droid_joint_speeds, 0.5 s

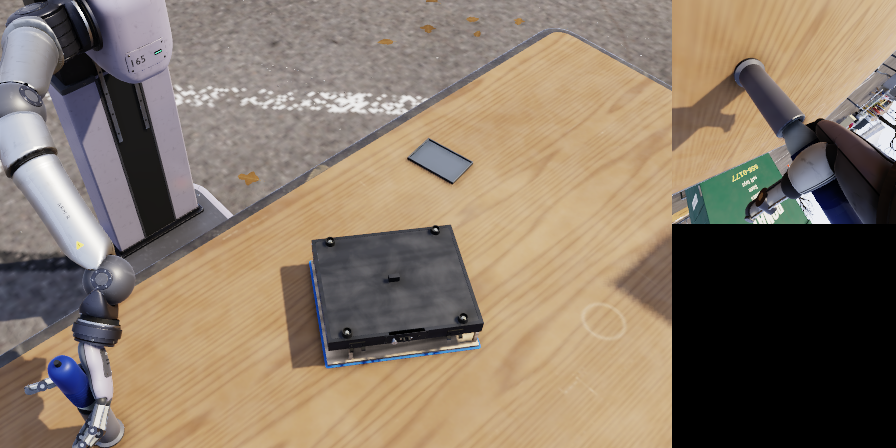R joints 109 34 28 53 -112 -46 -5, 649 -482 880, -5 -94 -32, 88 12 -46, 81, tips 11 -14 102, 18 86 105, 3 89 105, -11 90 102. Torso joints 676. Base. Camera 1202 -473 1788, -48 43 -77, 66 75 1

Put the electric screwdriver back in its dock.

[0.08, -0.15, -0.02, 0.19, -0.03, -0.18, 0.21, 0.00, 0.004, 0.006, 0.001, 0.000, 0.000, 0.000, 0.000, 0.000, 0.000, 0.000, 0.000, 0.000, 0.000, 0.000, 0.000, 0.000]
